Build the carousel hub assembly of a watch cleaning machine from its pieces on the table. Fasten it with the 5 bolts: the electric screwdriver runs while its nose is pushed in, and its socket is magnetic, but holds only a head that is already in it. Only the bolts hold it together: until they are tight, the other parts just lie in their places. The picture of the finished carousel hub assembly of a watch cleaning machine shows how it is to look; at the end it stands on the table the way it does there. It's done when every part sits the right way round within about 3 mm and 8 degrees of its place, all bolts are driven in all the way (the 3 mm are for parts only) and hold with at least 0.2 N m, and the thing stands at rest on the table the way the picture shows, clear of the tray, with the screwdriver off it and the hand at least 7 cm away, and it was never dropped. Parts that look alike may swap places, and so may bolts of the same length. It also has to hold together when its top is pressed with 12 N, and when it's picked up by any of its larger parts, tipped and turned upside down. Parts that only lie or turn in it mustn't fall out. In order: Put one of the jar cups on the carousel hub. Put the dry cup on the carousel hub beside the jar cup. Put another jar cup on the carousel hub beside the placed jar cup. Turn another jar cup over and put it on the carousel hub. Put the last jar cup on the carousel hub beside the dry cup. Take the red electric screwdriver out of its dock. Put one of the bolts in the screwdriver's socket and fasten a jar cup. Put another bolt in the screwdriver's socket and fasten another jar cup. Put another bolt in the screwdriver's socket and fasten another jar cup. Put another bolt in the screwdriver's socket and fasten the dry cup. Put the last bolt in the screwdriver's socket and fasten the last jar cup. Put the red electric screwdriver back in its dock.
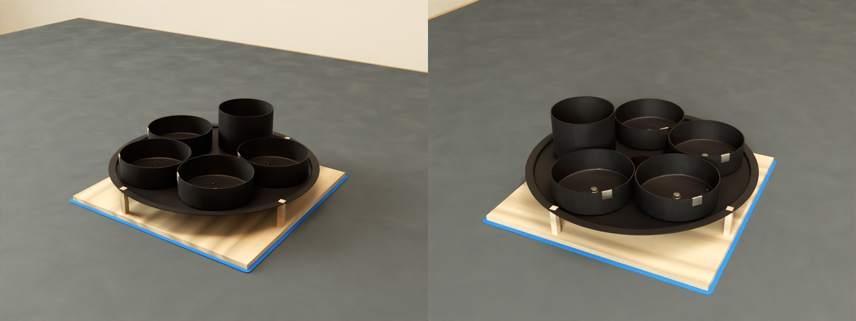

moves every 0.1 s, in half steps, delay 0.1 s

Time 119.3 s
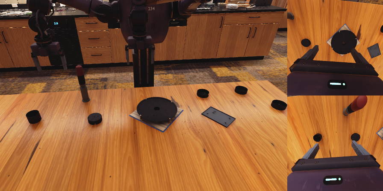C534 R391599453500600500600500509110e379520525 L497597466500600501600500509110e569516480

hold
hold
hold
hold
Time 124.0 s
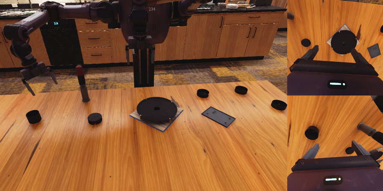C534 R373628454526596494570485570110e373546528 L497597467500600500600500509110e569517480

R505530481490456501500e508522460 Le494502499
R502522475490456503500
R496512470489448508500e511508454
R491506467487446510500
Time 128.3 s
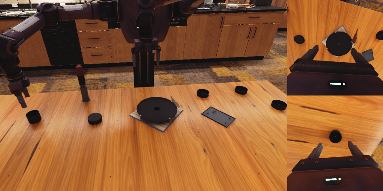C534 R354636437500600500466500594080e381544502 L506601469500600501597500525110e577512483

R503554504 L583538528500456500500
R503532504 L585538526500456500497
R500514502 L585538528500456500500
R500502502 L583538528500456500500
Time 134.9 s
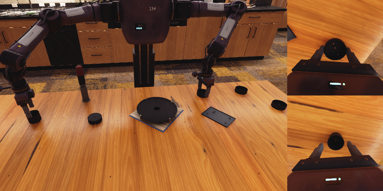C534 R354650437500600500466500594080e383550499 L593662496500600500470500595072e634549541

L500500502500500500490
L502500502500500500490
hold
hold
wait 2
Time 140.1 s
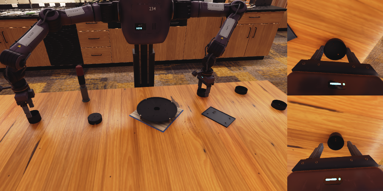C534 R354650437500600500466500594080e383550499 L593661496500600500470500595072e635549542

L498432502500498500500
L494424499500494500500
L478434487500482500500
L457452470500464500500
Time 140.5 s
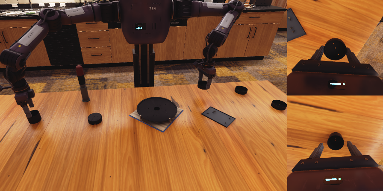C534 R354650437500600500466500594080e383550499 L592646496500600499466501594072e635549550

L439472455502446500500
L425488447500432502500e479478376
L419498444498424502500
L417502444498422500500
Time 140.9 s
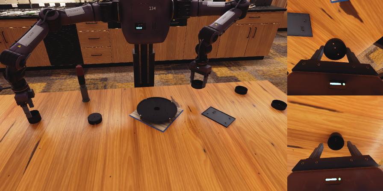C534 R354650437500600500466500594080e383550499 L577641485500600500429500570072e633545530

L416502440498424500500
L416502440498424502500
L418500438500424502500
L418500438500424500500
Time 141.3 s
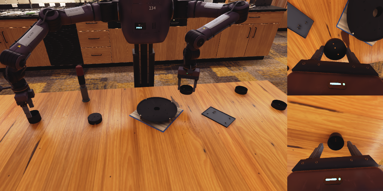C534 R354650437500600500466500594080e383549499 L558641471500600500402500519072e621544505

L418502440498424500500e424510425
Re505502491 L420504439498424500500
L420504439498424502500e418508440
L420506439498424502500e411498445
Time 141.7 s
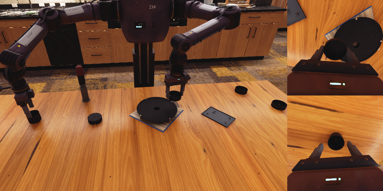C534 R354650437500600500466500594080e383549499 L540643457500600501408500462072e605547488

Re505504493 L420504437498424500500e403488450
L420506439500424500500e398492457
L425512445500430500500
L434522453498440500500
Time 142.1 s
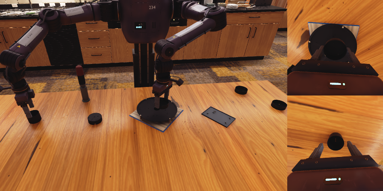C534 R354650437500600500466500594080e383550499 L522644443499600500444500417072e584546477

L455534470498456500500
L480530485498478500500
L495520497498492502500
hold
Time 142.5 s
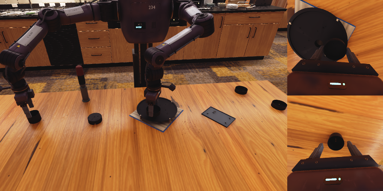C534 R354650437500600500466500594080e383549500 L513651436499600500468500405072e571552474

hold
L502498502
hold
hold
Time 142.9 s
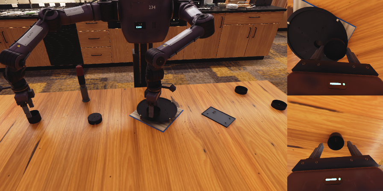C534 R354650437500600500466500594080e383549500 L513651436499600500468499405072e571553474

hold
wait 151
R503500504500498500500 L503500504
R503504506500496500500 L503506506500500498500
R505514505500492500500 L503512506
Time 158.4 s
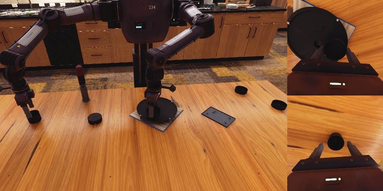C534 R354651437500600500465500594080e383549499 L513652436499600500468499405072e571553474

R505526507500484500500 L503510504
R505528507500484500460 L502508502
R503520506500488500460 L502506502
R503510504500492500460 L502506502
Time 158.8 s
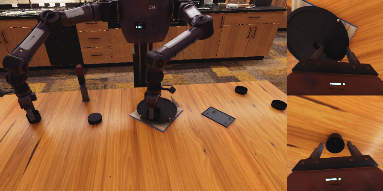C534 R355656438500600500455500590080e384551499 L513654437500600500468500405072e571555474

R503502504500498500460 L502506502
R503498504498500500460 L502506502
R503498504500500500490
R503498504500500500490 L500506502
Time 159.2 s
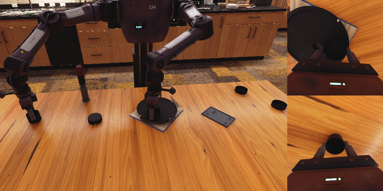C534 R355657438500600500453500588061e384552498 L513655437499600499468499405072e570555474

R502498502500500500490
hold
hold
hold
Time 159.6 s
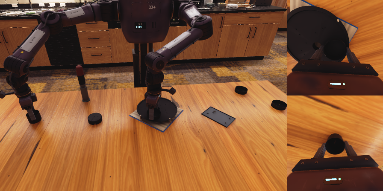C534 R355657438500600500453500588061e385552498 L513655437500600500468500405072e570555474

hold
hold
L501506504500500500500
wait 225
R502496502 L500504502500500500514
R502490502 L503502504500500500510
R503480504 L503500504
R503458504
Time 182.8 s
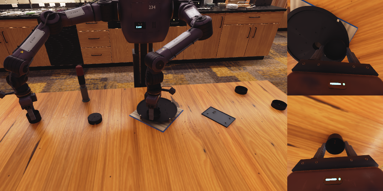C534 R355657438500600500453500588061e384552498 L513655437500600500468500405072e570555474

R507440503500502500500
R521432505500504500500
R539438504500510500500 L502496502
R563458503500518500500 L502490502
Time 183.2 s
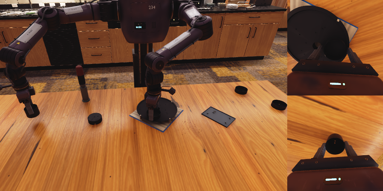C534 R357646438500600500455500589060e381547503 L513655437500600500468500405082e570555474

R585476503502522500500 L502478502
R597486501502526500500 L507456505
R602492503500528500500 L515440508500498500500e516456500
R602494507500526498500 L535440519500496500500e531440503
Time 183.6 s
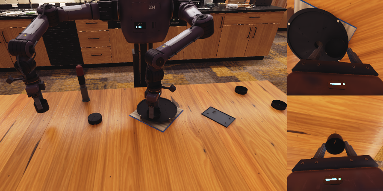C534 R374639438500600500470500595060e379545508 L514650437500600500468500405082e572553474

R602494507500526498500e506496487 L555450532500494500505
R602496503500528500500 L573472540500492500500e572472519
R600500505500528500500 L586492544500492500503
R603496501500528498500 L589498543500490500500
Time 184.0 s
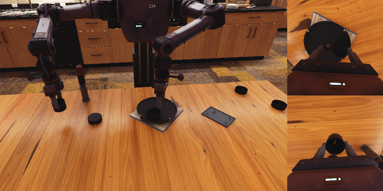C534 R396639439500600500491500600060e379545506 L525640443500600500473500404082e585543477

R600500505500528500500 L592504545502490500500
R598498505500526500500 L589504543502490500500
R598496505500526498500e528500455 L589504543500490500500
R600496505500528498500 L591504543500490500500
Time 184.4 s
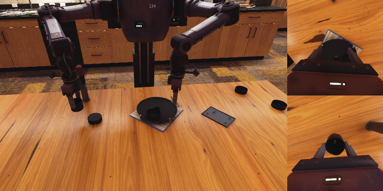C534 R418639439500600500512500599060e383546500 L545640452500600500480500402085e603542487

R604496504500528500500 L593504542500492500503
R602496505502528500500e542504445 L594504544500492500500
R598494505500526500500 L592502545500490500504
R598494505500526500500e552492446 L590502545502490500500
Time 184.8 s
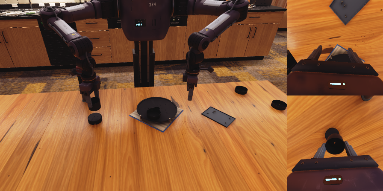C534 R440638440501600500533500595060e391546489 L565641461500600499487499401085e619542502

R600496505500528498500e562486442 L587500543500490500500
R600498505500528498500 L587500543500490500500
R600498507500528500500e573490448 L587500543500490500500e533512586
R600496505500528500500e581476449 L589500543500490500500
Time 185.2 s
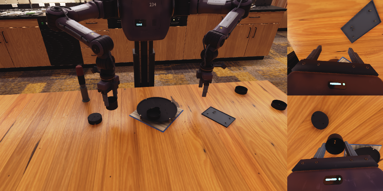C534 R462638440501600500551499586060e403545478 L585642471499600500495500400089e630541521

R598494503500528498500e583480457 L592498547500490500503e520518590
R596496506500526498500 L590500545500490498500
R596496508500526500500e586496469 L588502545502490498500e506522578
R598494505500528500500e593488474 L589500541500490500500
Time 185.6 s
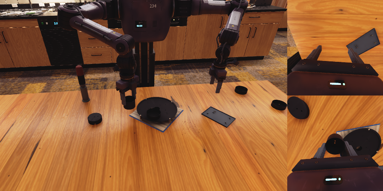C534 R485637441501600500568499573060e420542468 L605642480499600499502499400089e635545543

R598494503500528500500 L589502541500492500500
R597494501500526498500 L589498541500490500500
R597496501500526498500e596498492 L589498543500490500500
R595500502500528498500e601492499 L588500545502490498500e494502537
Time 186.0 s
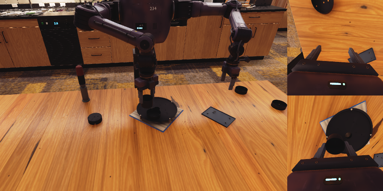C534 R507636442501600500582499557060e440542464 L626642489499600499510499400092e634549559

R589502503500526498500 L588502545500490498500
R578522504500522498500 L587512543500490500500
R561534505500518498500 L583524538500490500500
R535532503500510500500 L568544532500492498500
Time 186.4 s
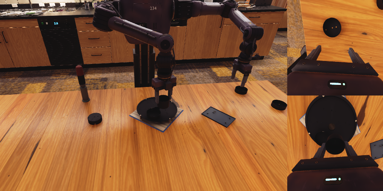C534 R528639442502600500592498540060e460543464 L646644499499600499517500402092e632550567

R512520502 L551552527500494498500
R500510502 L527538518
L507520509
hold
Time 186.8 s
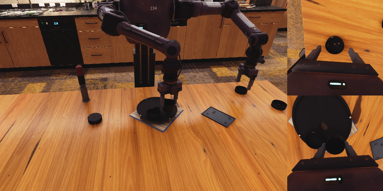C534 R533644442501600500593499536060e466548465 L658654504499600500522500402092e633549565

L498500502
hold
hold
R496498503500502500500
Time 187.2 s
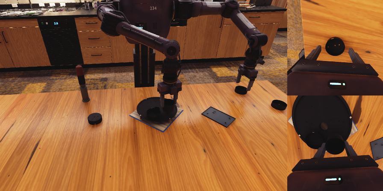C534 R533644442501600500593499536060e466548465 L658655505499600499522500402092e633549565

hold
hold
R498498502
hold
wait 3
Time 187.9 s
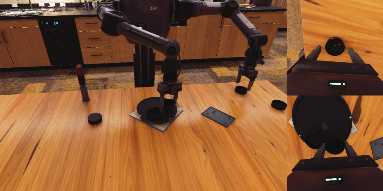C534 R533644442501600500594499535060e466548465 L658655505500600499522500402092e633549565

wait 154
R496498501 L496500503
R492500499502500502500 L496506503
R488508498504498501500 L494516501
R490518500504498501500 L494528499
R492520499 L494530501502502498460
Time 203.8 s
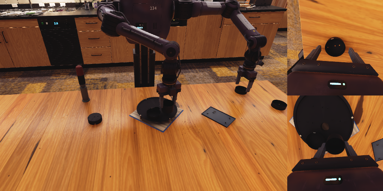C534 R531646442500600502593499536060e466548465 L657658505500600499522500402092e633549564

R496516501 L494520503502502498460
R496510503 L496510503500500500460
R497508505
R496506503 L496498503500500500460
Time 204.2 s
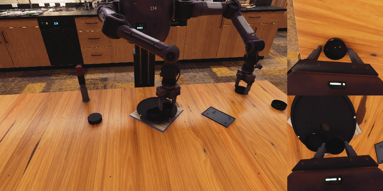C534 R531649442500600503593499536060e467551466 L657663505500600500521500402081e634549561

R496504503 L496496503500500500460
L498496502500500500490
L498498500500500500490
L498498500500500500490
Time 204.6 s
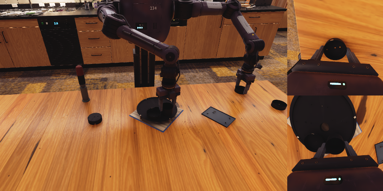C534 R531650442500600503593499536060e467551466 L657663505500600500521500402072e634549561

hold
hold
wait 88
R494502503496502499500
R494502503494502499500
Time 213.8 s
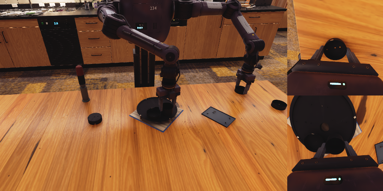C534 R531650442500600503593499536060e467551466 L657663505500600500521500402072e634549561

hold
hold
hold
R494502503498500502514
R494500503498500502510
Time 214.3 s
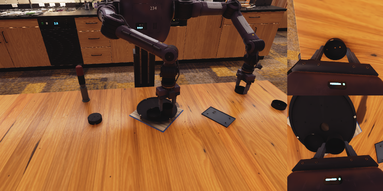C534 R531650442501600501594499535060e466551465 L657663505500600500521500402072e634549561

hold
R494500503500500500500
hold
hold
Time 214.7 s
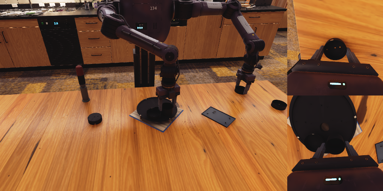C534 R530650442501600500594499535072e465551465 L657663505500600500521500402072e634549561

R499494504
R498486502
R498478500
R496474501
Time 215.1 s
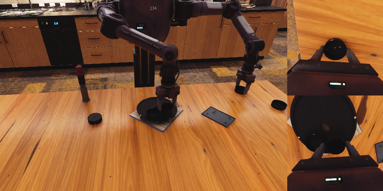C534 R530649442501600500594499535070e465550465 L657663505500600500521500402072e634549561

R496474503500500500491
R499484504
R498496510500500500460
R495498521500500500460
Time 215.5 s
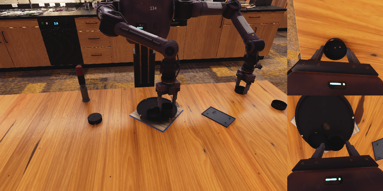C534 R530644442501600500594499535070e464548465 L657663505500600500521500402072e634549561

R492498526500500500460
R491498524500500500462
R495500519
R498504510
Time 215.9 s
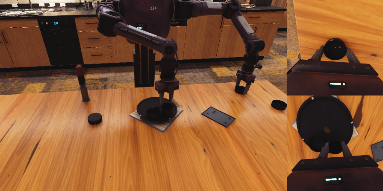C534 R529644446501600500594499535033e462548464 L657663505500600500521500402072e634549561

R499506504
R498506502
R496504501e508496501
R496504501
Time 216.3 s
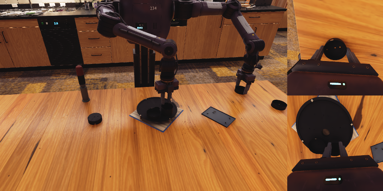C534 R529645448501600501594499535024e462549464 L657663505500600500521500402072e634549561

R494504503
R492508503
R492510503
R490512503
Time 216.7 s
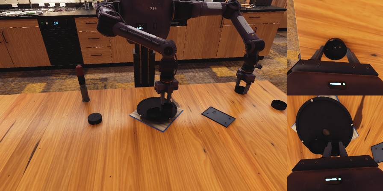C534 R529645448501600500594499535024e462548464 L657663505500600500521500402072e634549561

hold
R490514501
hold
R490514503
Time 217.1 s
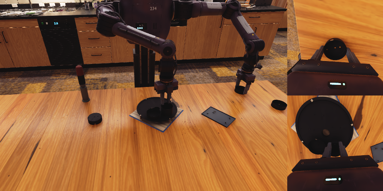C534 R529646448502600500594498535024e461548464 L657663505500600500521500402072e634549561

R493516505
R495516507
hold
R493516505
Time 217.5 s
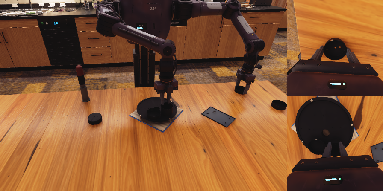C534 R529646448502600500594498535024e461548464 L657663505500600500521500402072e634549561

R492518501
R490518500
hold
R490520503
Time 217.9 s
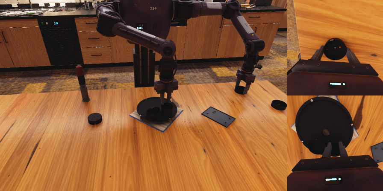C534 R529646448502600500594498535024e461548464 L657663505500600500521500402072e634549561

R493520505
R495520509
hold
R493522505
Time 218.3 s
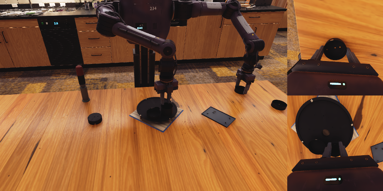C534 R529646448502600500594499535024e461548464 L657662505500600500521500402072e634549561

hold
R492522503
hold
hold
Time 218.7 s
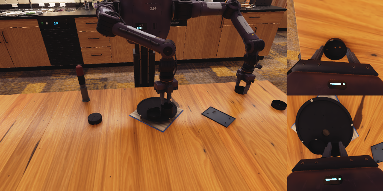C534 R529646448502600500594499535024e461548464 L657663505500600500521500402072e634549560

hold
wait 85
R494516503
R494506503
R496496501
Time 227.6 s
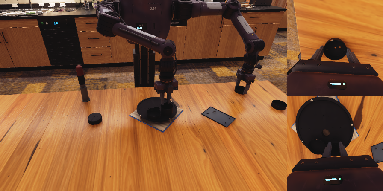C534 R529646448501600500594499535024e462548464 L657663505500600500521500402072e634549561

R498488500498500502506
R502486502
R500492502500498500533
R499498496
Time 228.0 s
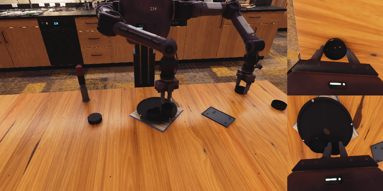C534 R529644448500600500593500536024e462548464 L657662505500600500521500402072e634550561

R500498488500500500540
R502498484500502500540
R503498481500500498527
R502500486
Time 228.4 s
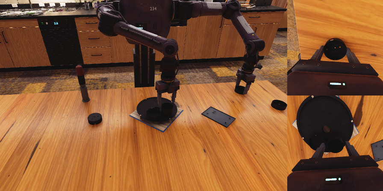C534 R530643444500600500594499535076e463547465 L657663505500600500521500402072e634549561

R499500492500500500500
R499498496
hold
R496502501
